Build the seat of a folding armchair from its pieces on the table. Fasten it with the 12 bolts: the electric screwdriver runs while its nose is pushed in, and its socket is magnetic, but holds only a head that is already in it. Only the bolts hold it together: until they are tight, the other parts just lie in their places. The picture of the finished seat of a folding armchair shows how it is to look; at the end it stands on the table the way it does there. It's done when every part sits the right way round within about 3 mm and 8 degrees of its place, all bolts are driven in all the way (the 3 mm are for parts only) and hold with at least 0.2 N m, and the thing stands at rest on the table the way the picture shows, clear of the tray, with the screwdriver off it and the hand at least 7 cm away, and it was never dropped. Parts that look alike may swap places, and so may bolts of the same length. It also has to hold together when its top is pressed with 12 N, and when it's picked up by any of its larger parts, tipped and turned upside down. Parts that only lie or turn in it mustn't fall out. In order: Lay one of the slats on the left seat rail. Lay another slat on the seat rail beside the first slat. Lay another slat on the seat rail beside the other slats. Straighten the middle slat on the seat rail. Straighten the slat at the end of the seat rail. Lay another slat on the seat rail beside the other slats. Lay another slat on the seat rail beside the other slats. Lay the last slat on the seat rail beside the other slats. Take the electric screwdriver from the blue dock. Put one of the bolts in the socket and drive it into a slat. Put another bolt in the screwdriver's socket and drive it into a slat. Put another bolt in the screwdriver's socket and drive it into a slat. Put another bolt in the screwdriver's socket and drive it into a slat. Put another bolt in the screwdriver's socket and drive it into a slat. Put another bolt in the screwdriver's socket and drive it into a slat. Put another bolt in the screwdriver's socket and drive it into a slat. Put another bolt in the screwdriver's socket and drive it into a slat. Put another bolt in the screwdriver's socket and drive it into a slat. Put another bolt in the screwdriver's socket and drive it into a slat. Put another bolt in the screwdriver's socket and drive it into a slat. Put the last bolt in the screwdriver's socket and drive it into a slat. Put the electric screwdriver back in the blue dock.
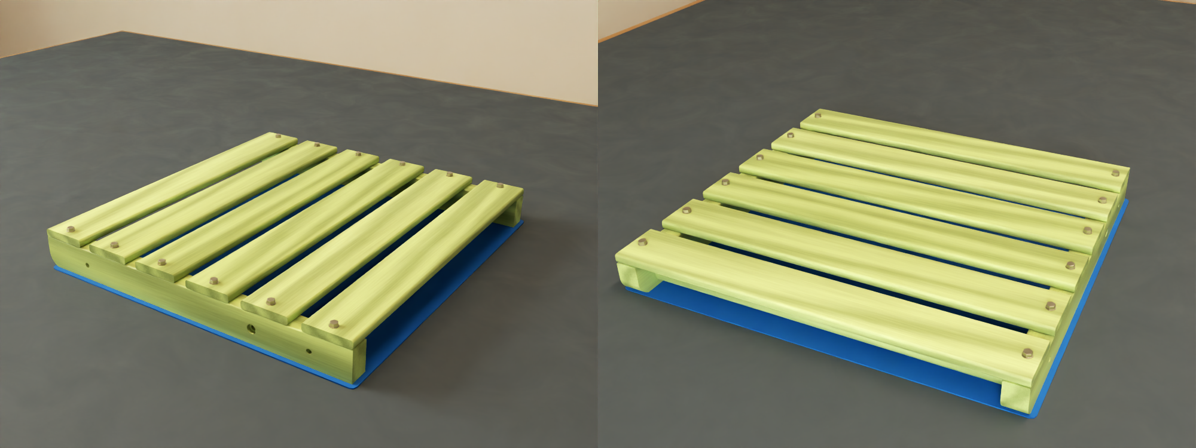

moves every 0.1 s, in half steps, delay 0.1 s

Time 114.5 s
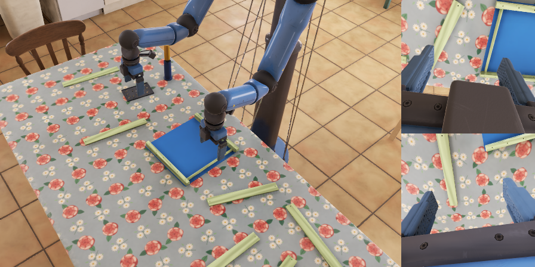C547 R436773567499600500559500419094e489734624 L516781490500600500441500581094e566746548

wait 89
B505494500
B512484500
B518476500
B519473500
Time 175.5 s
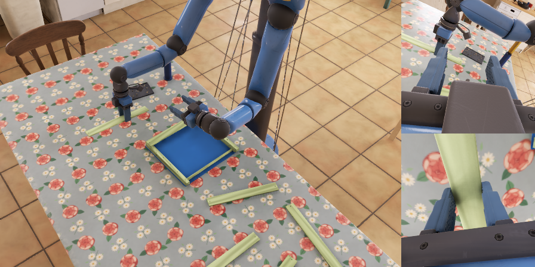C547 R421826577505598481568483429039e479772641 L481769540430513571568482571058e564782562

R554418478462452491500
R556418479462450491500
R557420478460450493500
R554420478460452493500
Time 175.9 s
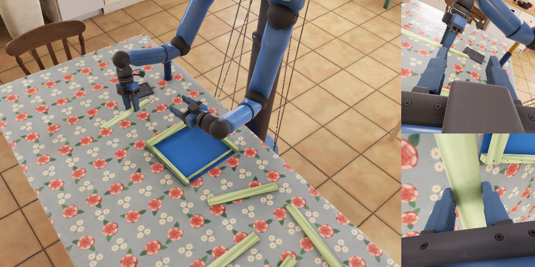C547 R433808572521589459587464466039e481775645 L481769540430513571568482571058e564782562

R550424480463454492500
R546430482468458493500
R535446486475468494500
R522464491484480495500
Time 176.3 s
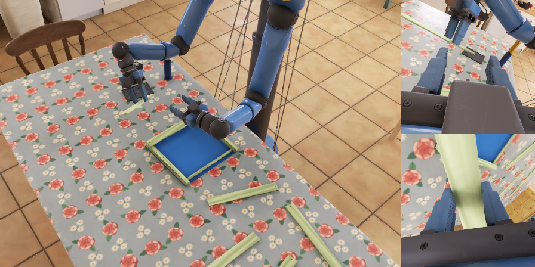C547 R444793568540576448590456505039e479774645 L481769540430513571568482571058e564782562

R510484497492490497500
hold
R500498500
R500498500
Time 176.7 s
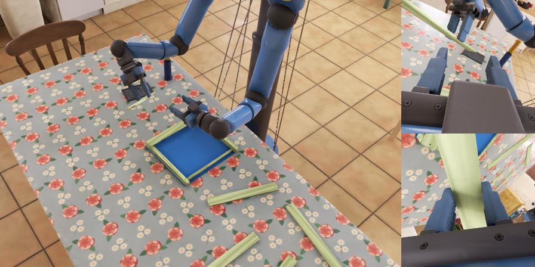C547 R445789567545572447588455513039e478774644 L481769540430513571568482571058e564782562

hold
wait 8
R501502498498496503500
R506512492497486510500
R512524484497474518500
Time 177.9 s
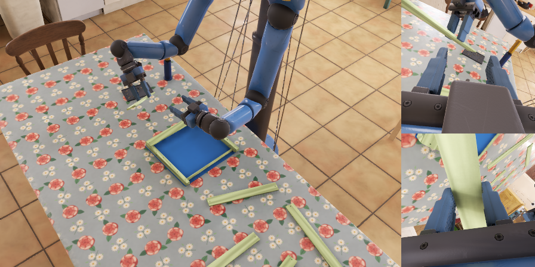C547 R446790567545572447588456514039e478774644 L481769540430513571568482571058e564782562

R516534475494462528500
R520542470494454535500
R523546472494450535500
R524546475494450535500
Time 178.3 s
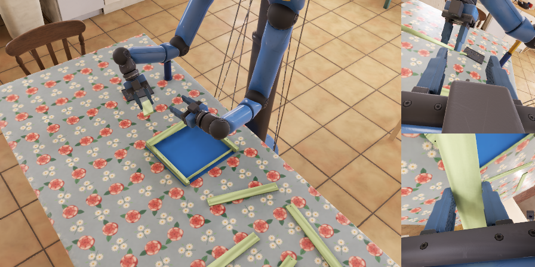C547 R450799561543580459586477545039e480772638 L481769539430513571568482571058e564782562

R524544478492448534500
R526542479493446532500
R526542482494446531500
R528540486496446529500
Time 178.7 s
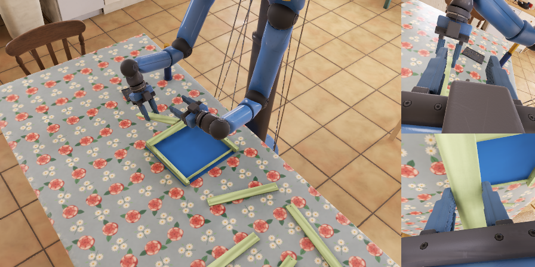C547 R454807557537588469568497574039e483771635 L481769540430513571568482571058e564782562

R532540491496444529500
R534542495497442528500
R534542498500442527500
R534540501501444526500
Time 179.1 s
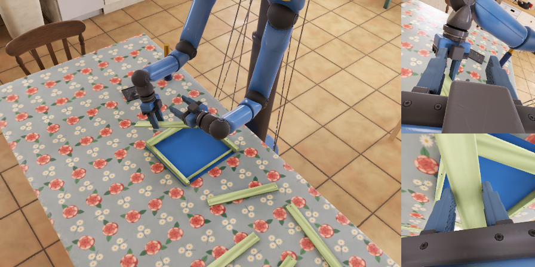C547 R461817554527594481529511595039e488772632 L481769539430513571568482571058e564782562

R536540505500442523500
R537540508502440521500
R534538511502442521500
R535536514503442520500
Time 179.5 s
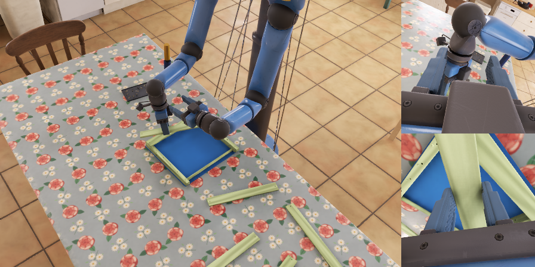C547 R470827555513599493477510597039e497774632 L481769539430513571568482571058e564782562

R535534514503444520500
R530530513502452517500
R522522511503464512500
R512514507502478507500
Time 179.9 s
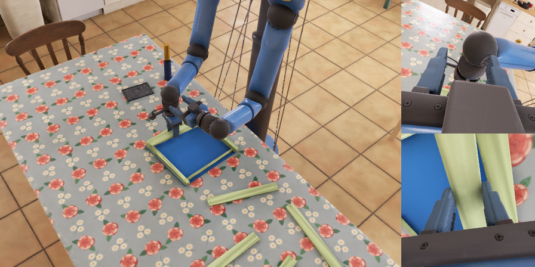C547 R477834558501600498440502580039e502777635 L481769540430513571568482571058e564782562

R505506504500490503500
R502500501
hold
hold
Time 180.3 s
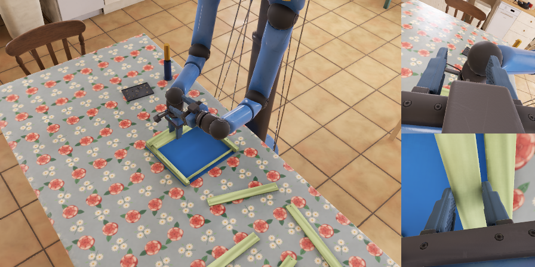C547 R478836559499600499435500576039e503777635 L481769539430513571568482571058e564782562

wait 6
R500504500
R500516500
R500522500
R502520501
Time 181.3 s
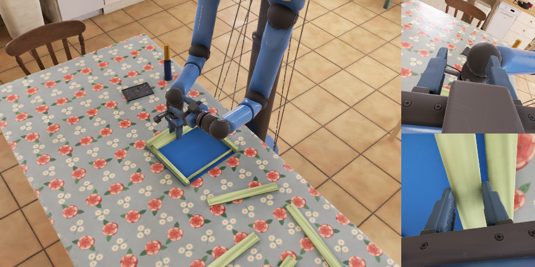C547 R478837559499600499435500576039e503777635 L481769540430513571568482571058e564782562

R502516501
R502514501
R500510500
R500506500
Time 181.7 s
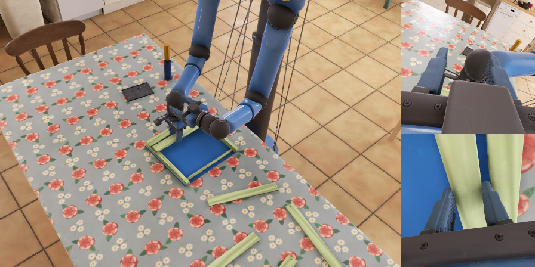C547 R478842559499600499435500576039e503777635 L481769540430513571568482571058e564782562

R502504501
R500504503
R499504502499500502500
R498502499
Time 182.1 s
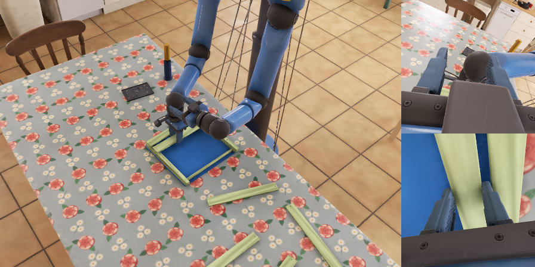C547 R478843559499600499435500576039e503777635 L481769539430513571568482571058e564782562

R500502497
R501502496
R503502500
R503502502
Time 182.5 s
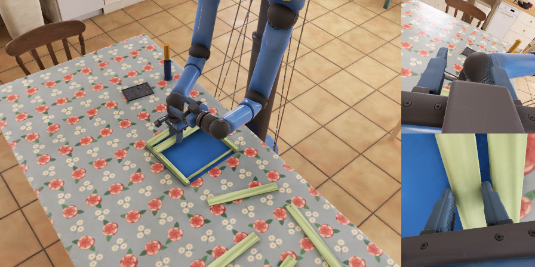C547 R478843559499600499435500576039e503777635 L481768540430513571568482571058e564782562

R502502504
R498502503
hold
R498504499
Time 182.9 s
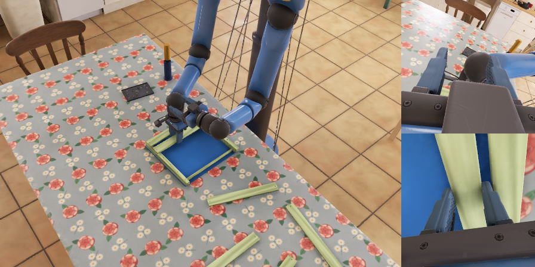C547 R478843559499600498435500576039e503777635 L481769539430513571568482571058e564782562

hold
R501506498
R500506500
hold
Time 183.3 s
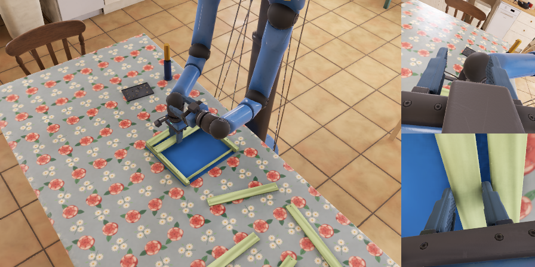C547 R478843559499600498435500576039e503777635 L481769540430513571568482571058e564782562

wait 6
R500508500500500500514
R500508500500500500503
hold
hold
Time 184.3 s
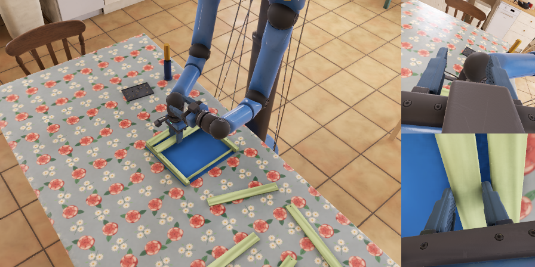C547 R478844559499600499435500576053e503777635 L481769540430513571568482571058e564782562

hold
hold
hold
hold
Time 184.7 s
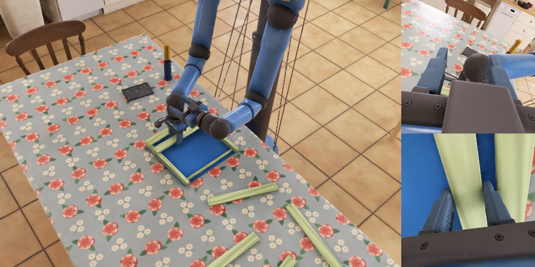C547 R478844559499600499435500576042e503777635 L481769539430513571568482571058e564782562

hold
hold
hold
hold
R502498501
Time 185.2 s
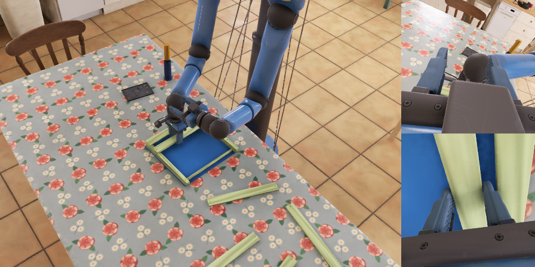C547 R478844559499600498435500576042e503777635 L481769539430513571568482571058e564782562

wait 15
R500500500
hold
hold
hold
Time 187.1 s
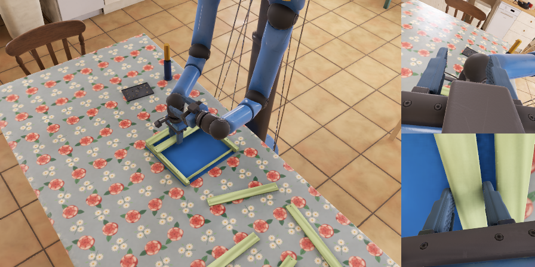C547 R478844559498600498435500576042e503777635 L481769540430513571568482571058e564782562

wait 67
R500498500
R500492500
R502482501
R502472501
R500462500
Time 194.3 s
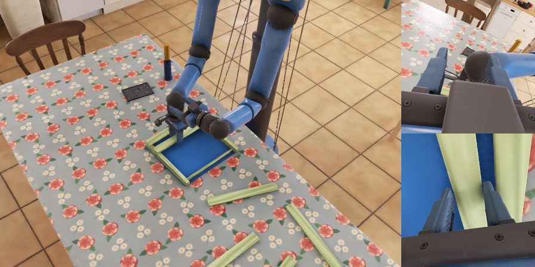C547 R478840559498600498435500576042e503778636 L481769539430513571568482571058e564782562

R500458500
R500462500
R500474500
R500486500
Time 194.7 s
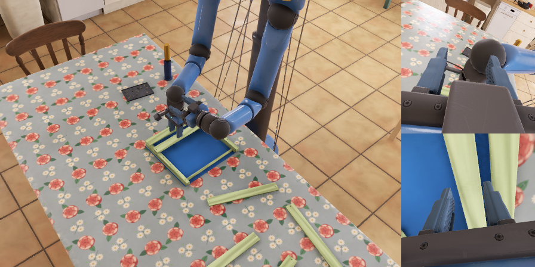C547 R478833559498600498435500576042e503778636 L481769540430513571568482571058e564782562

R500496500
hold
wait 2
B500500499
B500506496
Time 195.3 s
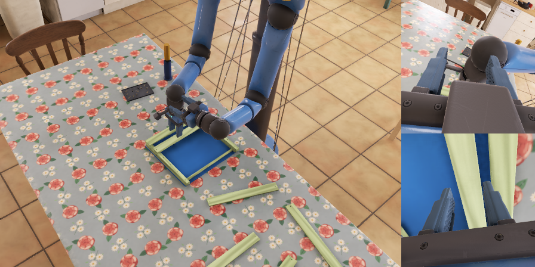C547 R478832559498600498435500576042e503778635 L481769540430513571568482571058e564782562

B498516491
B496526485
B495534480
R506498495502500501500 B495541476
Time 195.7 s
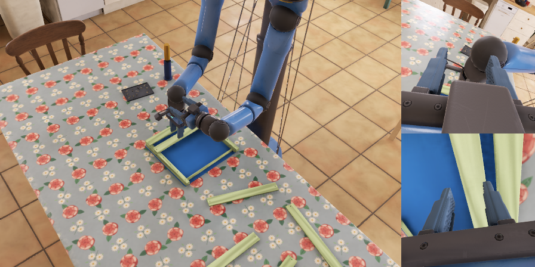C547 R481832555499600498438501579042e510778631 L483769536434514574571482568058e568782555

B495546474
B494546473
R497502501 B494545473
B495541476
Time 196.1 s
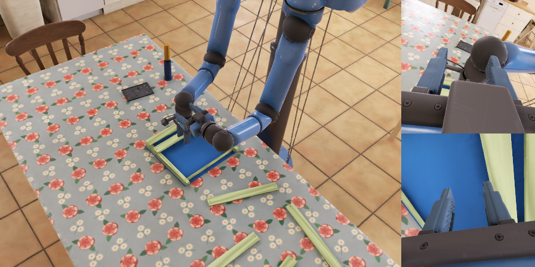C547 R489832547498600499445500583042e523777620 L489769527440513579577482562058e574782540

B496535479
B497526484
B498517490
B499508495
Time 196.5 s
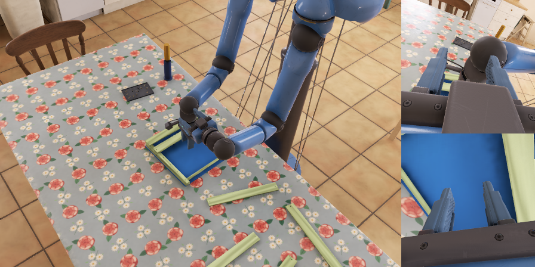C547 R493832541498600499449499586042e530777613 L492769522444513582580482558058e577782530

B498506496
B495512493
R502498501 B493522487
B491530482
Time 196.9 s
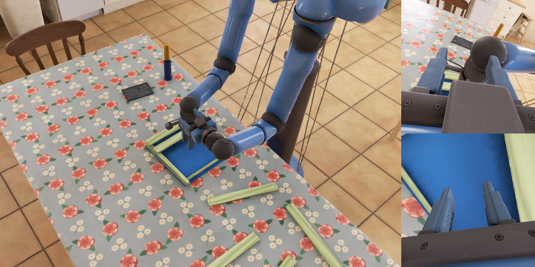C547 R493832541499600499451500587042e533777611 L492769522445514583581482556058e578782529

B489537478
B487541476
B487544474
B487542474
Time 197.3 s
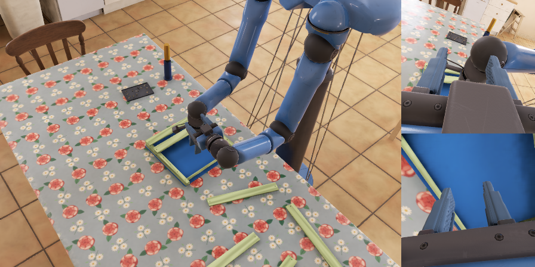C547 R502832534498600499457500590042e544777603 L500769515451513586584482551058e584782518

B488540475
B490535478
B491529482
B493521487
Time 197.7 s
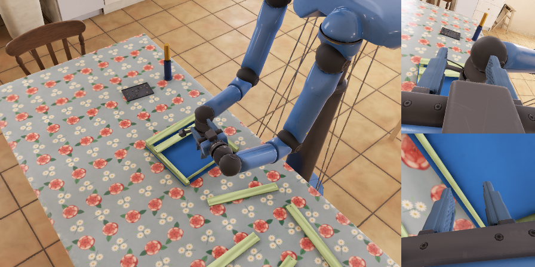C547 R509832527498600500464500593042e558777591 L505769508458513590588482544058e591782503

B496513492
hold
hold
hold
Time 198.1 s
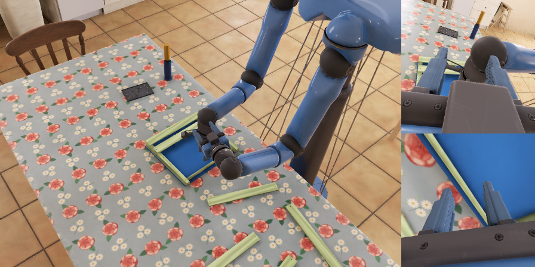C547 R510832526498600500465500594042e560777589 L506769507459513590589482543058e591782500

hold
hold
hold
hold
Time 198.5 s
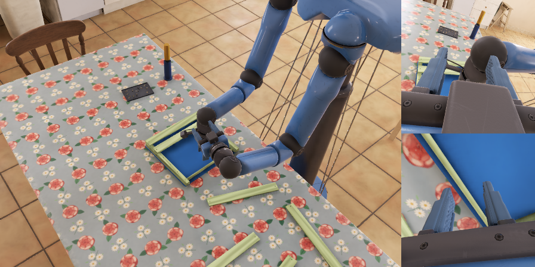C547 R510832526498600499465500594042e560777589 L506769507459513590589482543058e591782500

hold
hold
hold
hold
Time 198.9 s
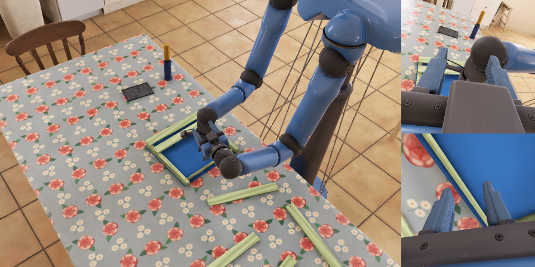C547 R510832526498600499465500594042e560777589 L506769507459513590589482543058e592782500

hold
hold
hold
hold
hold
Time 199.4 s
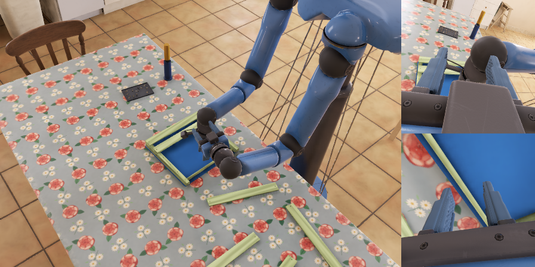C547 R510832526498600500465500594042e560777589 L506769507459513590589482543058e591782500

hold
hold
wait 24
L501500498
L503512482498492493500
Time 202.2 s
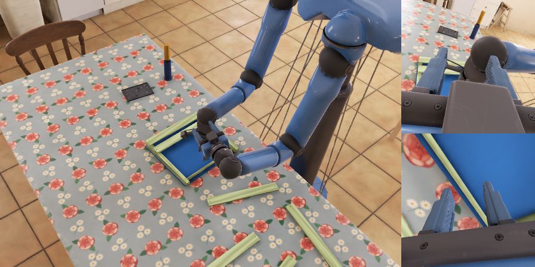C547 R510832526498600499465500594042e560777589 L506769507459513590589482543058e591782500

L505526462495484482500
L509538442492476472500
L511546428487470465500
L513552420487466461500
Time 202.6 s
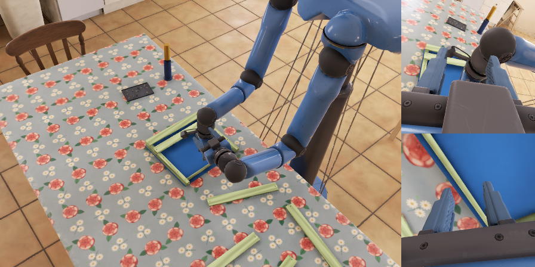C547 R510832526498600499465500594042e560777589 L507774500452522585581474553058e594783499

L514556417485464460500
L514558417485464460500
L517556415487464461500
L517556413487464459500
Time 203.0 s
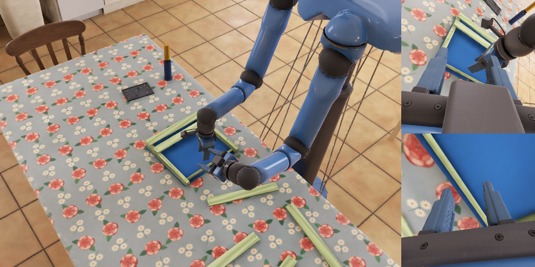C547 R510832526498600499465500594042e560777589 L511788479441550564549459577058e596783497

L520558412485464458500
L520558410485466460500
L520558410485464460500
L520556410485464460500
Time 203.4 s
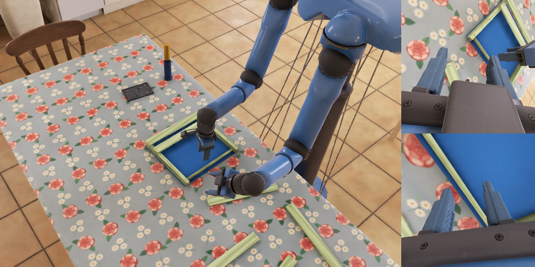C547 R510832526498600499465500594042e560777589 L515799462445570545517457589058e595782494

L522554411485464458500
L522552411485464458500
L522554413485464460500
L522554413485464460500
